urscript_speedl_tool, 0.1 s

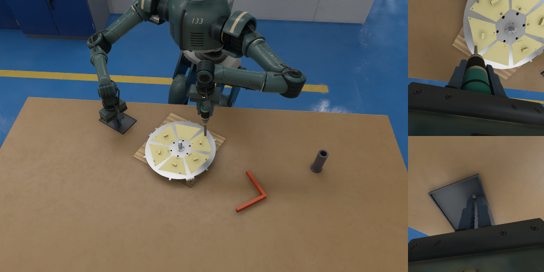R -387 1155 945, -1 100 0, -65 -1 -76, 8. L 5 977 864, 0 100 0, -99 0 16, 36. Base. Camera 1173, 0 80 61, 100 0 0

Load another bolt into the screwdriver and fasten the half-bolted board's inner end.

speedl(in_tool([0.000, 0.000, 0.000, 0.00, 0.00, 0.00]), a=5) # right
rq_move(234) # right
speedl(in_tool([0.000, 0.000, 0.020, 0.00, 0.00, 0.00]), a=5) # left
rq_move(203) # left
set_base([0.000, 0.000, 0.00])
